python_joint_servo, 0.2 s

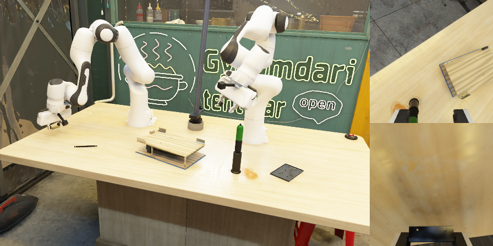R joints -34 26 -16 137 -26 12 -95, 383 -752 45, -8 -23 -97, 95 -30 -1, 49. L joints 7 -19 0 146 40 40 -58, 525 262 327, 27 -44 -86, -62 -76 20, 52. Camera 1814 462 717, -90 -27 -34, -29 96 3
right.servo_j([-0.587, 0.456, -0.286, 2.394, -0.461, 0.210, -1.663])
right.gripper.move(0.049)
left.servo_j([0.118, -0.336, 0.001, 2.547, 0.693, 0.696, -1.005])
left.gripper.move(0.052)

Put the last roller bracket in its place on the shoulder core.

right.servo_j([-0.559, 0.368, -0.253, 2.446, -0.445, 0.293, -1.654])
right.gripper.move(0.045)
left.servo_j([0.164, -0.292, 0.037, 2.531, 0.804, 0.665, -0.888])
left.gripper.move(0.059)
